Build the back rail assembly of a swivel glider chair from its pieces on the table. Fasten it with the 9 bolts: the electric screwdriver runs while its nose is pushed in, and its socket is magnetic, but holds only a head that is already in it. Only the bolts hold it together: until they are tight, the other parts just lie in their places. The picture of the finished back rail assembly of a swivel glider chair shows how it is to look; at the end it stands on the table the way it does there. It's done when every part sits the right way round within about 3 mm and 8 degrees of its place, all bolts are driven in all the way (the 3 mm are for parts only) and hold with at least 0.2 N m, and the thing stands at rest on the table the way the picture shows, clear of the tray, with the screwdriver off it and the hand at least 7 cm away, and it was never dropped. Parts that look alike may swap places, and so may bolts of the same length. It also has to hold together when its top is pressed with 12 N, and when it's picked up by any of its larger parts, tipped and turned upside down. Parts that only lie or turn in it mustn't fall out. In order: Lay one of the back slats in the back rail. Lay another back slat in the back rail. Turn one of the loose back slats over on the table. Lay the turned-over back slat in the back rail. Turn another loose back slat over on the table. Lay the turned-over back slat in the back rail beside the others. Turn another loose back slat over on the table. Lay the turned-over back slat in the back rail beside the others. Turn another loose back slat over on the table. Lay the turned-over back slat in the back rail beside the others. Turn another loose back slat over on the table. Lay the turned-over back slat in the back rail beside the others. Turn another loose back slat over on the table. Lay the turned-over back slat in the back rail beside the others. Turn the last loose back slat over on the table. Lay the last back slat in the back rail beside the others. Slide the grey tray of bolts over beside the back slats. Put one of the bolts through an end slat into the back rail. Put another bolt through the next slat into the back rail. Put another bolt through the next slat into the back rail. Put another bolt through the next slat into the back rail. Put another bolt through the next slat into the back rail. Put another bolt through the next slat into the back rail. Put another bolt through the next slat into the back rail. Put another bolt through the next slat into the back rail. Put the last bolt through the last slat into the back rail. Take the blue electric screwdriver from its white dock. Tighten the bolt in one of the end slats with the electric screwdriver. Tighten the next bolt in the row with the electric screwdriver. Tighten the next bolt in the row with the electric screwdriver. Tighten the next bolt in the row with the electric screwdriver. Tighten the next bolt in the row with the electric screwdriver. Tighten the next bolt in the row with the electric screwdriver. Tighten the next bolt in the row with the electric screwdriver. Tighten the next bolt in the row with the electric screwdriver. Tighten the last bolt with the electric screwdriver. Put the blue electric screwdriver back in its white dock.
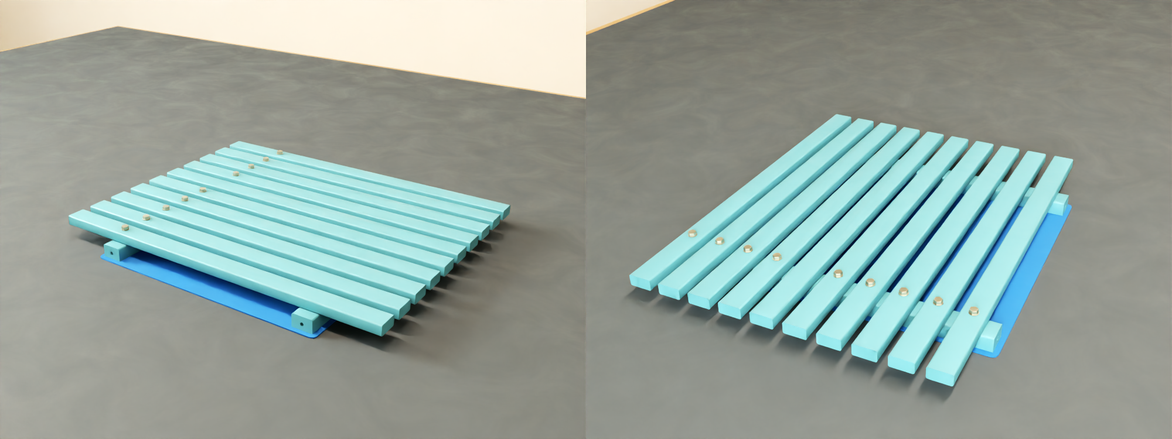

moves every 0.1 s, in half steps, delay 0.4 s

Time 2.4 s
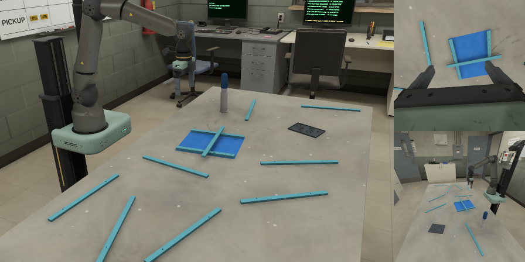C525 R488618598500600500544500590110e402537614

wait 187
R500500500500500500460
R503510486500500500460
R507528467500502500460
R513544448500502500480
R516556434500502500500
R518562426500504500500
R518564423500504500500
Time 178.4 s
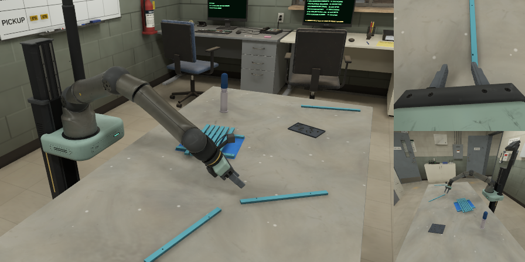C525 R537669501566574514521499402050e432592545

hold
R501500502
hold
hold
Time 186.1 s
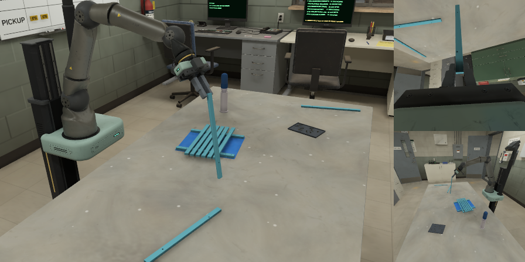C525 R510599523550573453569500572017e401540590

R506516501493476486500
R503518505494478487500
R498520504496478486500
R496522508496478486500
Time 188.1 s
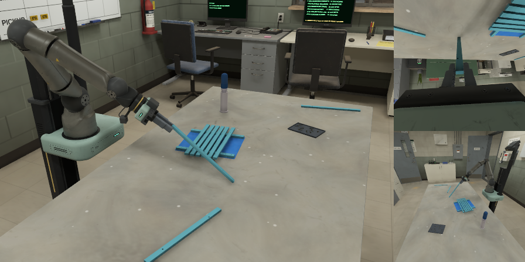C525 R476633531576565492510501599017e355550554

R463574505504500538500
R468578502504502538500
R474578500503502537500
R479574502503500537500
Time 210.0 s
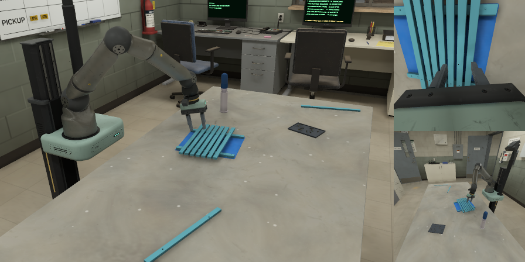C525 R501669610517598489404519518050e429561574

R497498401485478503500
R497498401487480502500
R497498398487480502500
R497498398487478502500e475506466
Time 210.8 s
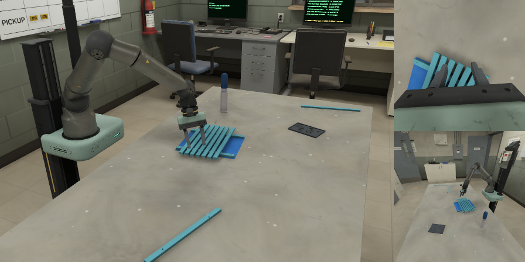C525 R500668565518595475403513481050e417562559

R500498399486478497500
R500500399486480497500
R500500402488480496500
R497500401488478496500
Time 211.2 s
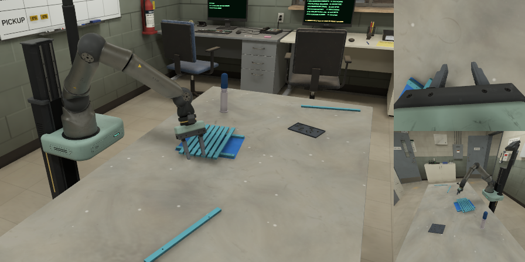C525 R499668542522592468407510464050e411563552

R499500400487478494500e471522464
R500500402487480494500
R500502402487480494500
R501502401488480493500
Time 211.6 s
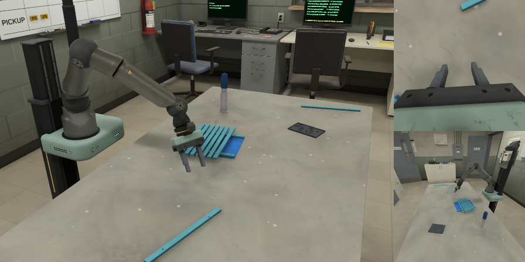C525 R499667520530588464415507448050e406566545

R500502402487480492500e470542458
R500502402487480492500
R501504403489480491500
R500504406489480491500
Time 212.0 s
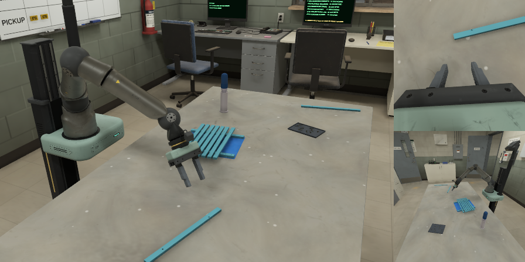C525 R499668497539583461425504434050e400572537

R500504406490480492500
R503506414492482491500
R501506432493486493500
R500502457494490494500
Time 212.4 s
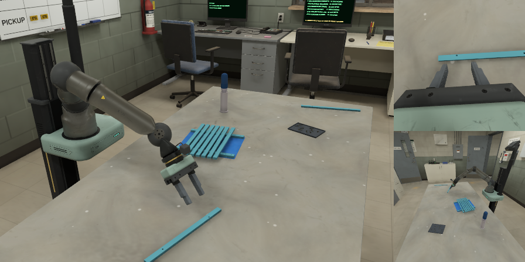C525 R499668475550577461436502423050e394583527

R498502479
hold
hold
hold
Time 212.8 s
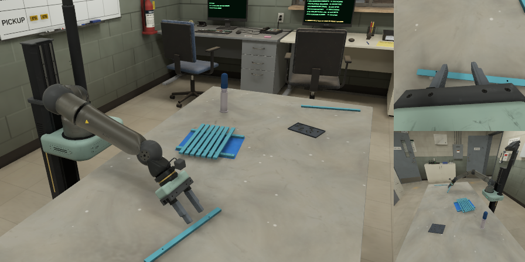C525 R499669457559572463447500415050e388599519

hold
B500499500
B500492500
B500480500
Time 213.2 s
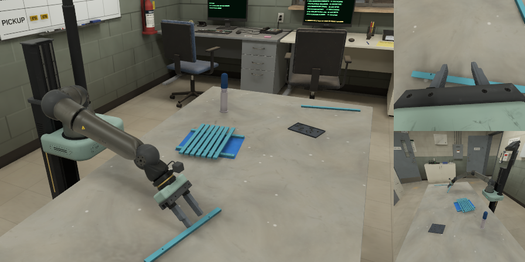C525 R499670454561570463449500414050e388602518

B500467500
B500455499
B500447499
B501442500
B501439500
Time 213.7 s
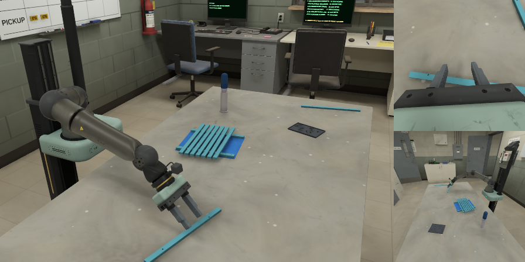C525 R497670451561570463449500414050e386601514

R502500499 B500440499
B500444499
B500452500
B500461500
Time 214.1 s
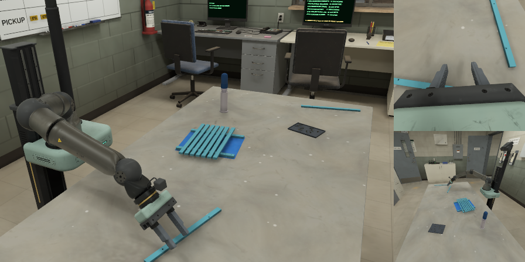C525 R487670430561570463448500414050e376601494

B500472500
B500484500
hold
hold
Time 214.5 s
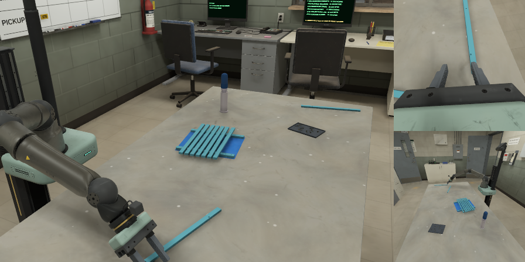C525 R476670407561570463448500414050e365602471

hold
hold
hold
hold
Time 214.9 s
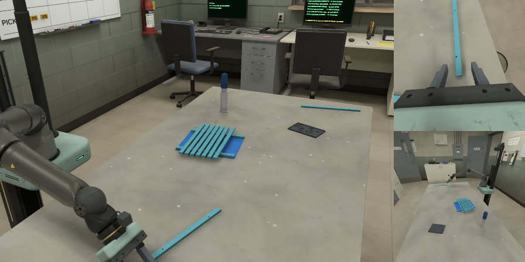C525 R472670399561570463448500414050e361602464

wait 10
R500502500
R501516502
R502530503
R503538501
R502536499
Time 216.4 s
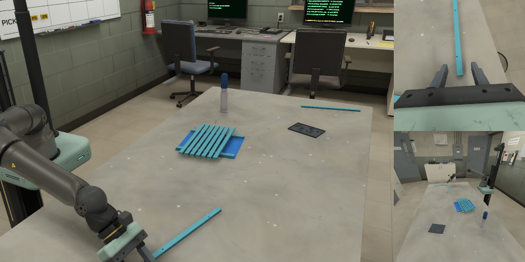C525 R473670400561570463448500414050e361602464

R500530500
R500522500
R500514500
R500508500
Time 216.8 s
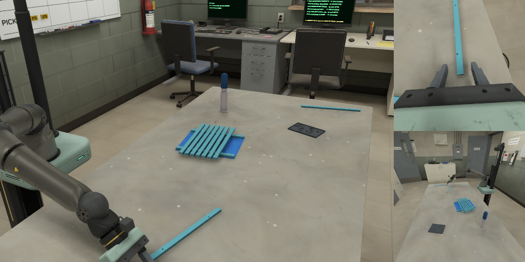C525 R473675400561571463448500414050e363604464

R500504500
hold
hold
R500498500500500500463
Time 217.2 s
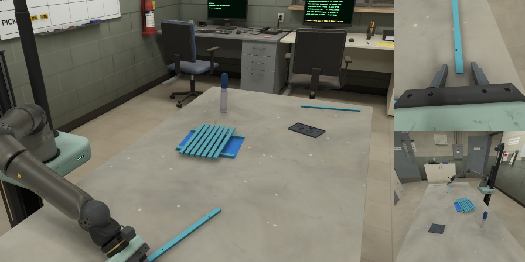C525 R473680400561570463448500414050e364606463

hold
R500500500
hold
hold
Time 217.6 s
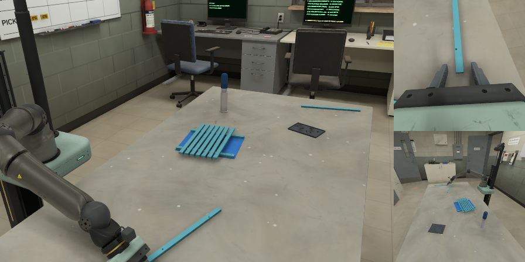C525 R473681400561570463448500414050e364607463

R500500500500500500496
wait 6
R500490500
R498470501
R497448514502502503500
R496436537507506510500
R496430555510510515500
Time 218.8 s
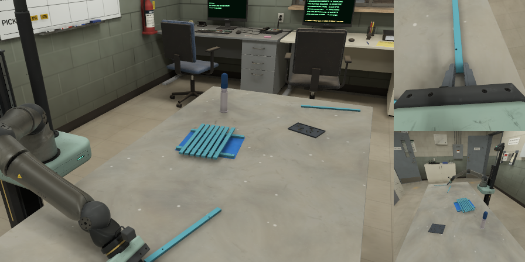C525 R473681400561570463448500414017e364606463

R494430567512510518500e507432529
R492432570514510522500
R492432570516512521500
R494432574516512521500
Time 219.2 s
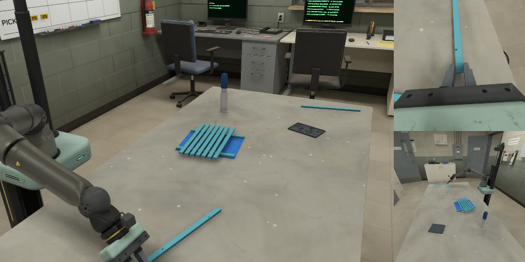C525 R472671404557574464446500416017e363598466

R492434578516512521500
R493436579519514521500
R494436581519514521500
R492438582519512521500
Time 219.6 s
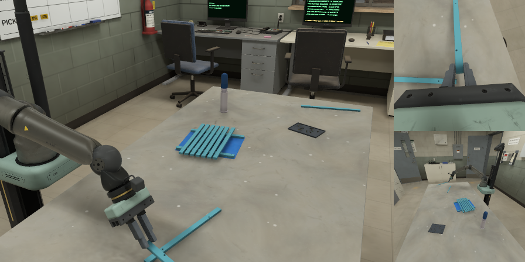C525 R471655419543584467439500421017e365583473

R491438583521512520500e521476527
R489438584522514519500
R489440584522514519500
R490442586523514520500
